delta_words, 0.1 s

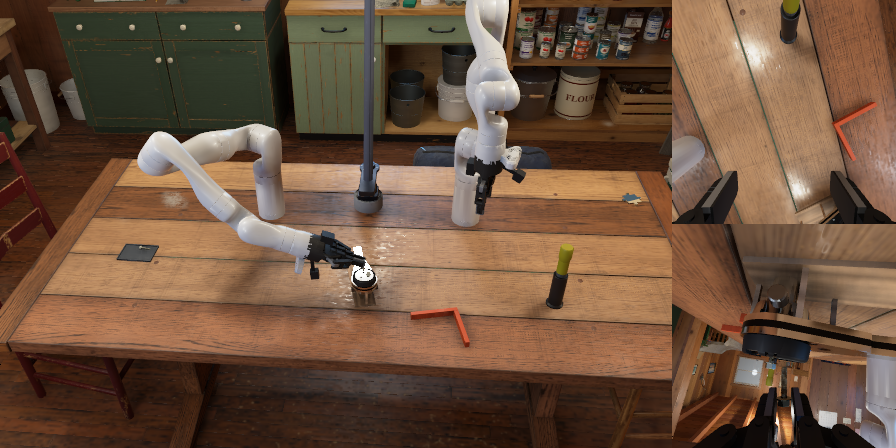R 12 1171 1375, 94 35 -6, 0 16 99, 13. L 361 1009 1415, 0 100 0, -39 0 -92, 81. Camera 2060, -2 60 80, 100 4 0

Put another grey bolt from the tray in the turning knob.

R down 5 close 5
